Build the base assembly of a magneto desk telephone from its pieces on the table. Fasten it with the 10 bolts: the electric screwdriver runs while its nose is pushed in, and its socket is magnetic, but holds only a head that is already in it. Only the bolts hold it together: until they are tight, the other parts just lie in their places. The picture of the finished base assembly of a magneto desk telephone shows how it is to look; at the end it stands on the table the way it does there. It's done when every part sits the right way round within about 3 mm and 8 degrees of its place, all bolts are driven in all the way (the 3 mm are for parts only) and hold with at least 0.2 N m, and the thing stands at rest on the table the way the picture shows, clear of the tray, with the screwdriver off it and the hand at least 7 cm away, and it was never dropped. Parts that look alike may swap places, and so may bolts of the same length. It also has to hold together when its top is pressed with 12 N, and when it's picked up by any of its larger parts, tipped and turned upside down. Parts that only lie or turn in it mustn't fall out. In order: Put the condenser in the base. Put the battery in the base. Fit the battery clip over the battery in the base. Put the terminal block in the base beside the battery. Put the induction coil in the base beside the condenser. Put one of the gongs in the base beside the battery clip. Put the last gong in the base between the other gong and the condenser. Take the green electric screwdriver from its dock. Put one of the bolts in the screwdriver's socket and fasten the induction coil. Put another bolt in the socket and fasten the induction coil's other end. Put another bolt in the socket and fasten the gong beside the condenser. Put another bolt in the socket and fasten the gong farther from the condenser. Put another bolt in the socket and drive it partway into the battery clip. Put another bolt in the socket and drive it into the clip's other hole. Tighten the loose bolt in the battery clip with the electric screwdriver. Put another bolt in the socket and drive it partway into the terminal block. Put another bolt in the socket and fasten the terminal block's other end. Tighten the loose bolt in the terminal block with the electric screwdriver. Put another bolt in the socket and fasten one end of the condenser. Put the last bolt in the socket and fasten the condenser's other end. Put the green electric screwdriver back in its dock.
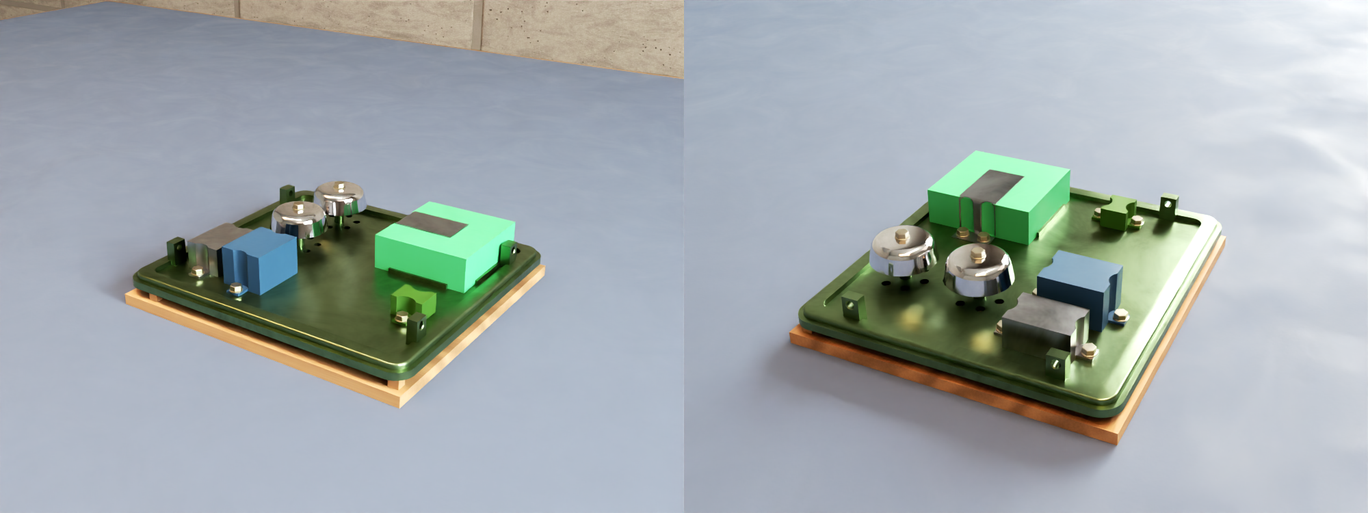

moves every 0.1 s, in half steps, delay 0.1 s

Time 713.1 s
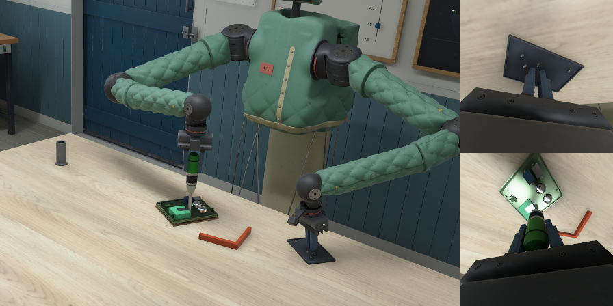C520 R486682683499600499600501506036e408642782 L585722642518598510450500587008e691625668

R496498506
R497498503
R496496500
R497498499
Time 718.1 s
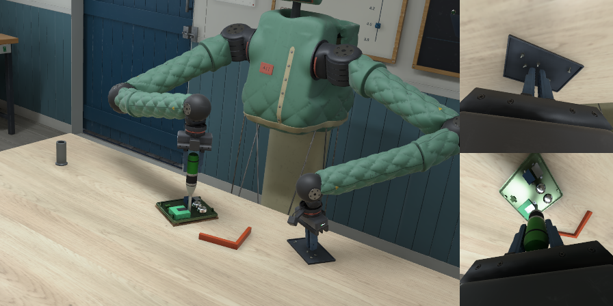C520 R486683683500600499600500506036e412652784 L585722642518598510450500587008e690624668

hold
hold
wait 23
R499494503e501494493
R500474504e488460487
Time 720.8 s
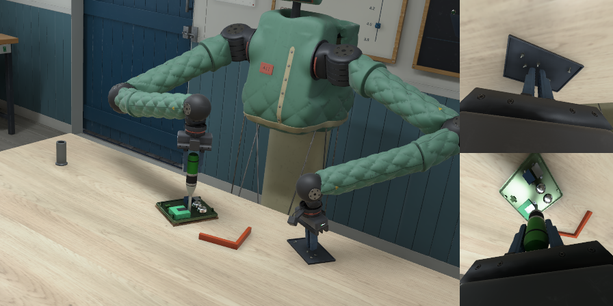C520 R486683683500600499600500506036e412652784 L585722642518598510450500587008e690624668

R501452504e484440483
R501454504
R501476504
hold
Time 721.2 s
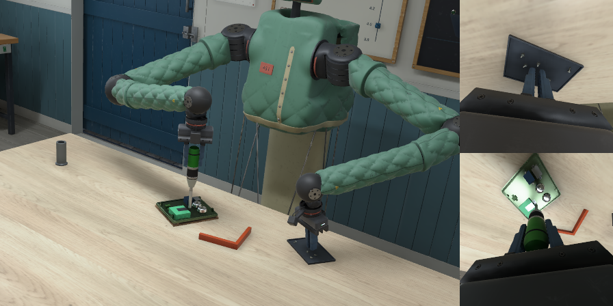C520 R486676683500600499600500506036e409643782 L585722642518598510450500587008e690624668

hold
hold
hold
R499494503
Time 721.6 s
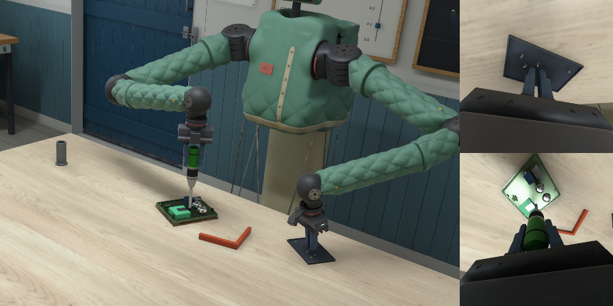C520 R486677683500600500600500506036e409644782 L585722642518598510450500587008e690624668

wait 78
L499500503500498500500
L498504501
L498508501500496500500
L501508502
